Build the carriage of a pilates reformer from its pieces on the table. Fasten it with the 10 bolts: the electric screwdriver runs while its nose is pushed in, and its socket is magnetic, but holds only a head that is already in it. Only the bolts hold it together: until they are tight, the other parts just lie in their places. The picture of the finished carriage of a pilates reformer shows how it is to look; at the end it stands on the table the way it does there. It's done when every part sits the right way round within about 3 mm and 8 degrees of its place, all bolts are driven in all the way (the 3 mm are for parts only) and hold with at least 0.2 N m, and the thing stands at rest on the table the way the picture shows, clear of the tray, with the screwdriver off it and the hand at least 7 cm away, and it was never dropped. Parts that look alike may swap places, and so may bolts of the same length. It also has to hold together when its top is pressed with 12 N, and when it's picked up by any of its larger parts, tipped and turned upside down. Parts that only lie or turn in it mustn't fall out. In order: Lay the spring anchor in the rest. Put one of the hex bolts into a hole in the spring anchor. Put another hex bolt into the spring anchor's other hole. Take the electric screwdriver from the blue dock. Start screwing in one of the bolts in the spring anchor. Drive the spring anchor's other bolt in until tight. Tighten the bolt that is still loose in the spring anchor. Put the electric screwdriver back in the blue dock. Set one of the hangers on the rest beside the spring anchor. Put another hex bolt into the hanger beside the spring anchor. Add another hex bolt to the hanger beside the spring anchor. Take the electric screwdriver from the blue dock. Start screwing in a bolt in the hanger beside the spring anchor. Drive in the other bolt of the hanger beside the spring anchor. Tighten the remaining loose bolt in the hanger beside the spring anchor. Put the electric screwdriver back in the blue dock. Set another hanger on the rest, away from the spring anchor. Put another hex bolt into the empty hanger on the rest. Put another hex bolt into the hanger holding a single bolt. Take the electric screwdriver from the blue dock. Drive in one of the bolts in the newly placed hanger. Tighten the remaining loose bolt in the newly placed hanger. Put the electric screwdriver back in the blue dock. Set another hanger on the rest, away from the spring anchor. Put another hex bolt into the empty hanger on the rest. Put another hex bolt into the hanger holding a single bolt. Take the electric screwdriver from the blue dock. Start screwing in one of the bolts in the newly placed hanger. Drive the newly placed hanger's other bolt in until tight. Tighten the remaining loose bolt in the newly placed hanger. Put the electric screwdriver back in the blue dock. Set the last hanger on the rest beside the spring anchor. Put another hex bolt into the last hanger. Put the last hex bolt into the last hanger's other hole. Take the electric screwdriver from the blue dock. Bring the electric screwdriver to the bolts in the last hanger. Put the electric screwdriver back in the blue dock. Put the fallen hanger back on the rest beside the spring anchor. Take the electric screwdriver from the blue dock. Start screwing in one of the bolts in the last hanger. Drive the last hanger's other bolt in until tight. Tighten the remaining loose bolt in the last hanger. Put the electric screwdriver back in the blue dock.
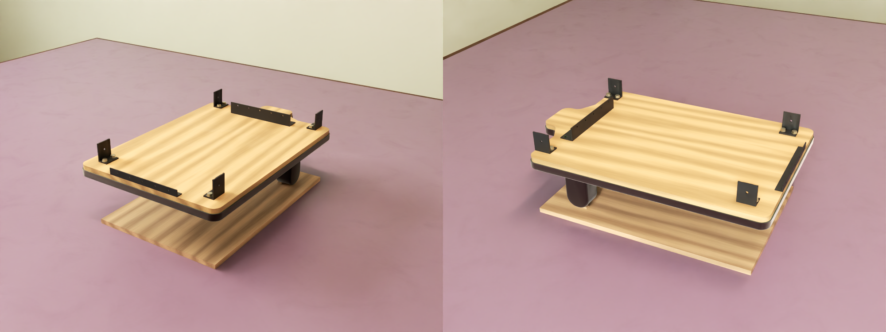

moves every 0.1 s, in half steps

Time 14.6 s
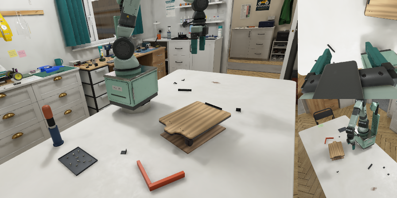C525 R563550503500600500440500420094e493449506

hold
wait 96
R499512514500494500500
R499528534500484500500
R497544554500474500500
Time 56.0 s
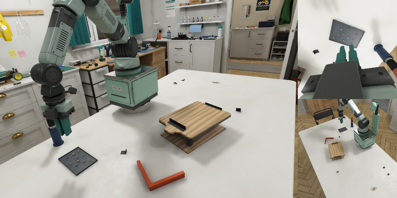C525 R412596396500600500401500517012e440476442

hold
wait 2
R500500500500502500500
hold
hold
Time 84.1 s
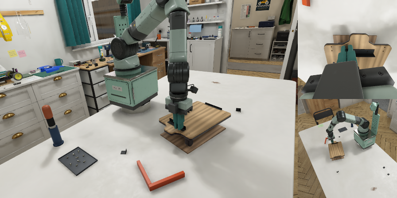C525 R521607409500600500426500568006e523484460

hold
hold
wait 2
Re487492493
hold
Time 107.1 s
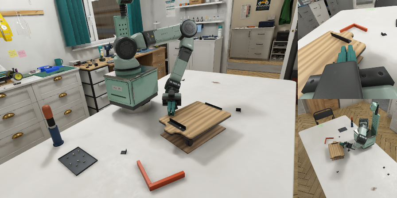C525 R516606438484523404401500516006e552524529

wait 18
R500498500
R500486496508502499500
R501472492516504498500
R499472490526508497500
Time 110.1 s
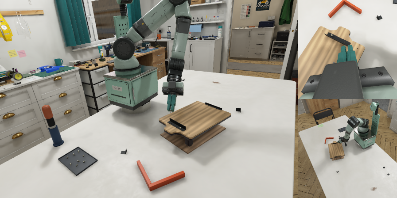C525 R515599432479572434405500531006e538481501

R497498488533510489500
R497500488535510489500
R499502488535508487500
R499502490533508487500
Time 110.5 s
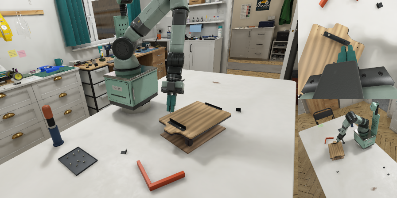C525 R515599429482588455407500537006e531475493

R497504490533510487500
R499504490534510485500
R497504490534510485500
R499504490534510485500
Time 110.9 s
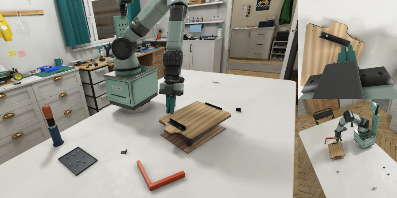C525 R514599427490597479410500543006e529475485

R497504490532510485500
R495504485525514486500
R494506479519520490500
R494508475511526493500
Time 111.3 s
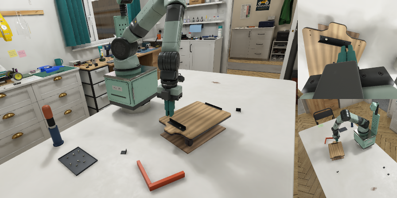C525 R513600424499600498415500553006e526477474

R495510473504528496500
R496514478500524500500
R496516484498516500500
R497510492498508500500
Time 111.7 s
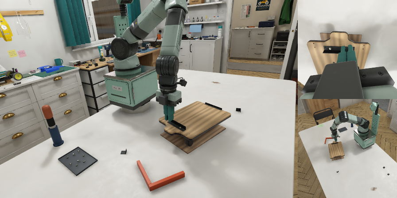C525 R512603420500600501424499565006e527481469

hold
hold
hold
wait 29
R500504502
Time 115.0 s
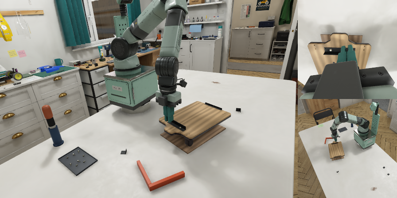C525 R512604419500600500426500567006e527481469

R502508502500502500500
R502512504
R502514504
R502512504
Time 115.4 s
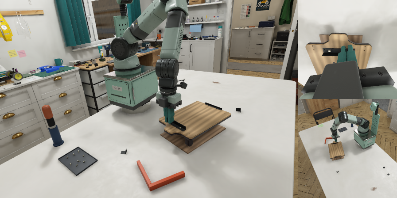C525 R512606420500600500426500567006e528483468

R502508502
R502506502
hold
hold
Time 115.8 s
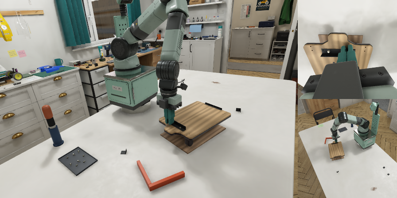C525 R513607420500600500426500568006e528483467

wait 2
Re481486486
hold
R500500500498500502500
R500502500
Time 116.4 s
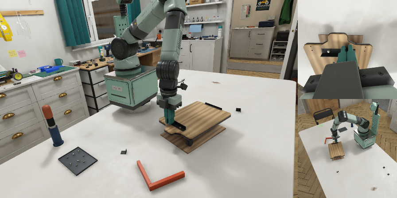C525 R513607421500600499426500567006e526482466

hold
R500504500
R500506500
hold
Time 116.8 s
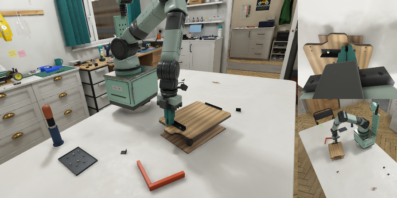C525 R513608420499600499426500567006e526482466

hold
hold
hold
hold
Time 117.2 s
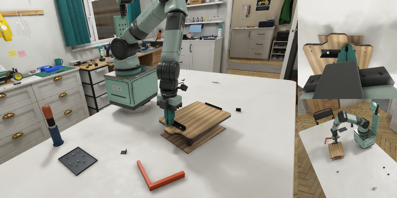C525 R513608420499600499426500567006e526482466

Re485490489
hold
hold
R500502500
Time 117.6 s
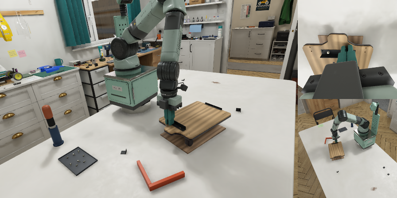C525 R513608420499600499426500567006e524481464

hold
R500502500500500502515
R500502500500500502505
hold
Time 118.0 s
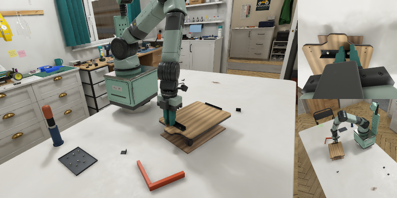C525 R513609420498600499426499567016e525482465

R500496500
R500488500
R498476500
R498462498
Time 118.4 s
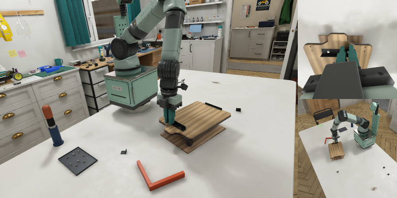C525 R512606420498600499426499567011e524480466

R498468498
R498484498
hold
hold
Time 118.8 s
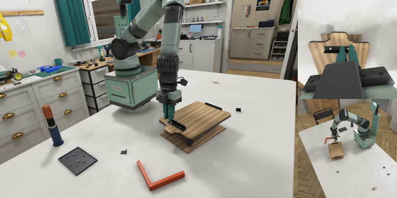C525 R512602420498600499426499567011e523478468

hold
Re473486483
hold
hold
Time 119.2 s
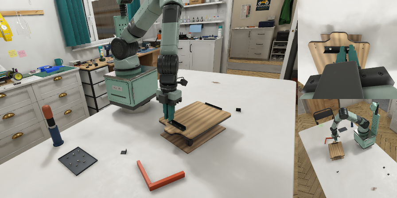C525 R512602420498600499426500567011e520476466

hold
hold
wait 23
R494496501
R472482503
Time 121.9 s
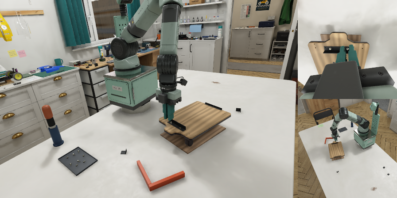C525 R511601420498600499426499567011e520475466

R445468505500500500540
R417462506500500498540
R399464508500500498540
R393468508502498500540
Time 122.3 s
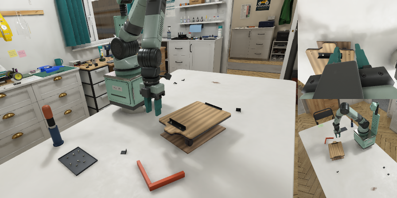C525 R493594422499600499426500567048e509467465

R391468506502498502529
R391468504
R391466504500498500500
R391470506
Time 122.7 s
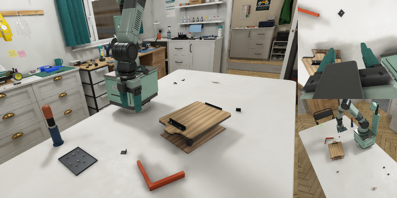C525 R473588423499600499425500566070e495461464

R389472507
R391476508e449490491
R391478506
R389482505502498500500
